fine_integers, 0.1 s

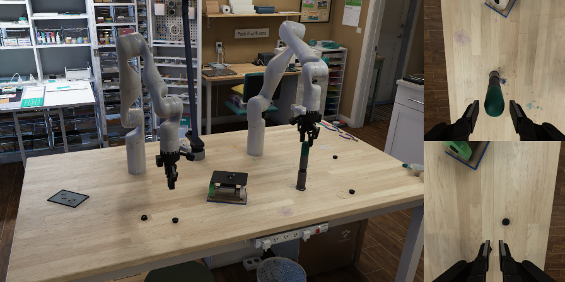R 505 -267 160, 1 0 -100, 100 1 1, 15. L 481 358 247, 0 0 -100, -100 -2 0, 51. Camera 1773 -578 891, -86 33 -39, 35 94 1
50474,-26733,15996,22087,22235,9,1500,48118,35813,24694,22441,-21967,-62,5126

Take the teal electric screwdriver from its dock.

50473,-26731,15991,22086,22236,6,1500,48093,35831,21707,22453,-21978,-36,4573
